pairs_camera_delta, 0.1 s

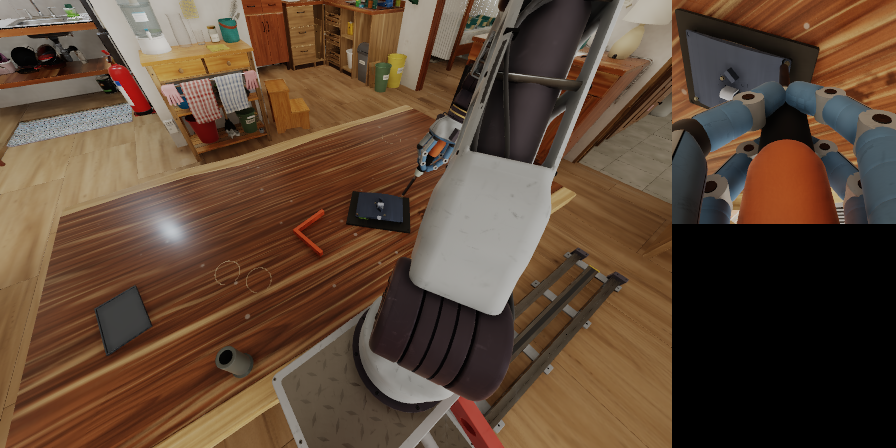R 290 -197 734, -34 68 65, 94 22 27, 0, tips 19 -6 146, 18 9 146, -18 8 146, -18 -6 147. Base. Head -34 50. Camera 1359, 0 -64 -77

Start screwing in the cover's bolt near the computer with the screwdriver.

position x=+0 y=+1 z=+3 thumb thumb_x=-1 thumb_y=+9 thumb_z=-5 index index_x=+0 index_y=-18 index_z=-9 middle middle_x=+0 middle_y=-17 middle_z=-8 ring ring_x=+0 ring_y=+18 ring_z=-9
